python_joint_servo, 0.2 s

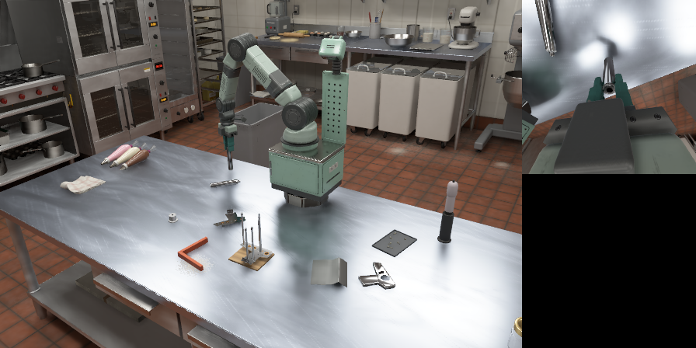R joints 86 41 -11 115 18 25 -94, -36 -459 128, 0 0 -100, -29 -96 0, 24. Camera 1507 891 947, -72 -54 -43, -59 81 -4
arm.servo_j([1.499, 0.721, -0.195, 2.015, 0.307, 0.437, -1.636])
arm.gripper.move(0.024)

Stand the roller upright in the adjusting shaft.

arm.servo_j([1.438, 0.663, -0.213, 2.026, 0.307, 0.501, -1.573])
arm.gripper.move(0.000)
